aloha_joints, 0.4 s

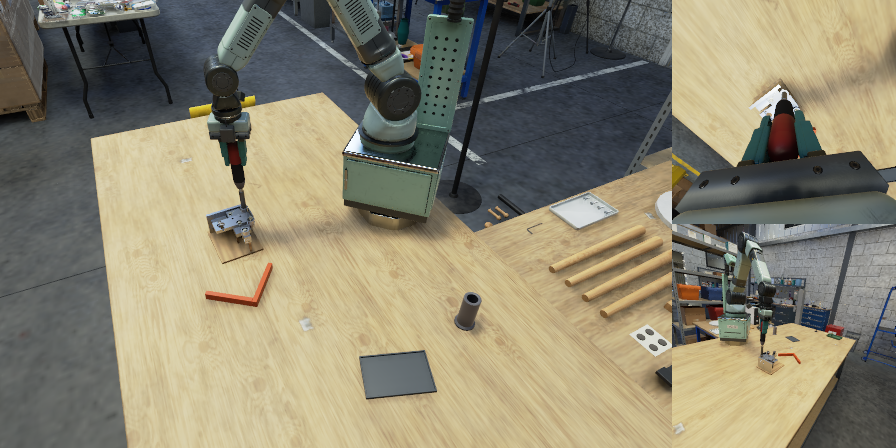R joints 55 25 -1 118 -2 38 -76, 224 -375 237, -3 -1 -100, -36 93 0, 31. Camera 1030 166 841, -71 -24 -66, -32 95 1
[0.967, 0.434, -0.015, 2.059, -0.033, 0.658, -1.328, 0.33]

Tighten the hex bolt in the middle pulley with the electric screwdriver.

[0.891, 0.338, -0.004, 2.044, -0.036, 0.770, -1.232, 0.00]
